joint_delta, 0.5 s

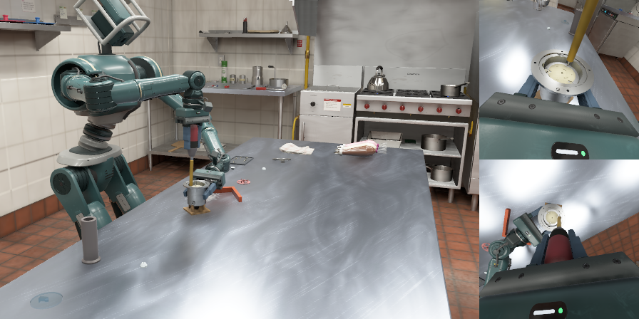R joints 88 43 -82 99 -91 99 -105, 470 -200 232, -1 -4 -100, -34 -94 5, 35. L joints 58 1 -91 49 -27 40 -103, 477 -189 61, -8 -95 -30, -100 8 0, 63. Torso joints 394. Base. Camera 1100 -1589 553, -31 92 -24, 95 32 1

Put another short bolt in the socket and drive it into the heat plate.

R498500499502498498502465 L500500500500500500501490
